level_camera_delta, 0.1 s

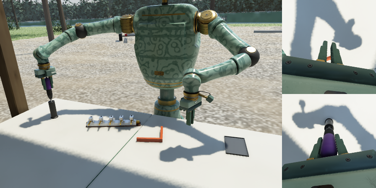R -594 408 1268, -1 100 1, 64 0 77, 33. L 209 486 894, 0 100 0, -71 0 -70, 11. Base. Camera 618, -1 35 94, 100 4 0

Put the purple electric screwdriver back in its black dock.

R501517500500500500467 L500500500
